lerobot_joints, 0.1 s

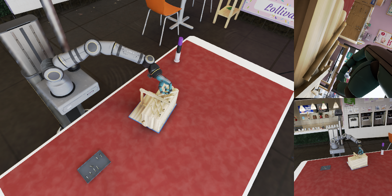R joints -70 66 -43 55 -34 40 20, 590 360 183, 56 -67 -50, 77 64 0, 0, tips 16 33 90, 16 44 91, 6 37 58. Torso joints 516. Base. Camera 921 -177 946, -41 46 -79, 74 67 1
{"j1.pos": -69.6, "j2.pos": 65.8, "j3.pos": -42.9, "j4.pos": 55.1, "j5.pos": -33.8, "j6.pos": 39.9, "j7.pos": 19.8, "grip.pos": 0, "thumb_x.pos": 15.6, "thumb_y.pos": 33.3, "thumb_z.pos": 90.1, "index_x.pos": 15.9, "index_y.pos": 43.9, "index_z.pos": 91.3, "middle_x.pos": 5.7, "middle_y.pos": 36.9, "middle_z.pos": 58.1, "t1.pos": 516.2, "forward.pos": 0.0, "left.pos": 0.0, "turn_left.pos": 0.0}

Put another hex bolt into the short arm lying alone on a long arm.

{"j1.pos": -71.5, "j2.pos": 68.7, "j3.pos": -45.8, "j4.pos": 54.4, "j5.pos": -36.3, "j6.pos": 41.2, "j7.pos": 22.0, "grip.pos": 0, "thumb_x.pos": 15.9, "thumb_y.pos": 34.6, "thumb_z.pos": 89.3, "index_x.pos": 15.8, "index_y.pos": 42.5, "index_z.pos": 90.6, "middle_x.pos": 5.6, "middle_y.pos": 37.0, "middle_z.pos": 58.0, "t1.pos": 516.1, "forward.pos": -0.1, "left.pos": -0.2, "turn_left.pos": 0.0}
